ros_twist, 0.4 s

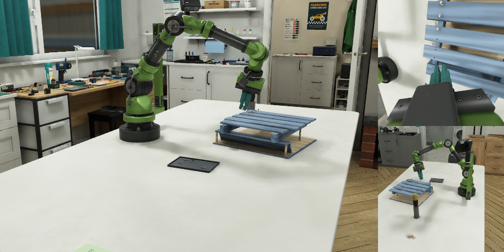R 419 84 153, -29 21 -93, 95 17 -25, 6. Camera 847 -1303 430, -42 88 -24, 90 43 0

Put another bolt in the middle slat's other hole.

twist: {linear: {x: -0.054, y: 0.139, z: -0.058}, angular: {x: 0.30, y: -0.43, z: 0.66}}
gripper: {position: 0.000}
